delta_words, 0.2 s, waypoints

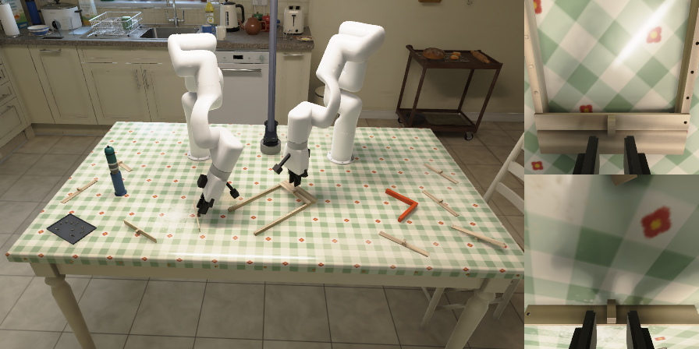R -212 843 1022, -44 89 -13, 28 0 -96, 24. L 133 804 1141, 1 100 0, -62 1 78, 20. Camera 891, 0 57 82, 100 -1 0

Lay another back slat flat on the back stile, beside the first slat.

R down 12 tipaway 0 close 6 L right 0
